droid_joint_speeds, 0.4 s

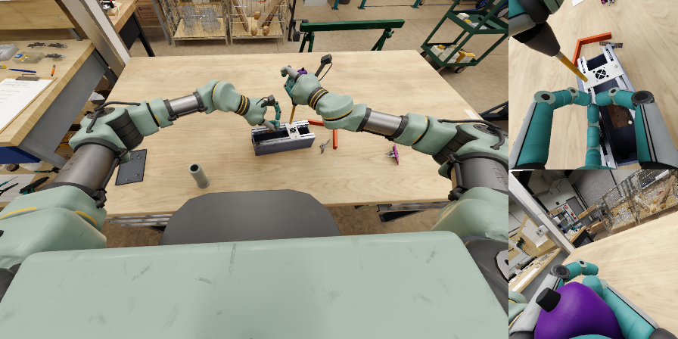R joints 66 50 -82 111 -10 -37 -104, 645 -130 232, 87 50 -6, 18 -41 -89, 9, tips 0 0 136, -14 -8 56, 18 -12 84. L joints 72 20 -85 84 -94 42 -127, 555 -115 103, 11 -80 -59, -98 -19 7, 8, tips 0 12 133, 10 -6 132, -10 -6 132. Torso joints 315. Base. Camera 91 -4 572, 49 -2 -87, -5 -100 0

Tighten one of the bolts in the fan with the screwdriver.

[0.00, 0.00, 0.00, 0.00, 0.00, 0.00, 0.00, 1.00, 0.000, 0.000, 0.000, 0.000, 0.000, 0.000, 0.000, 0.000, 0.000, 0.00, 0.00, 0.00, 0.00, 0.00, 0.00, 0.00, 0.95, 0.000, 0.000, 0.000, 0.000, 0.000, 0.000, 0.000, 0.000, 0.000, 0.000, 0.000, 0.000, 0.000]
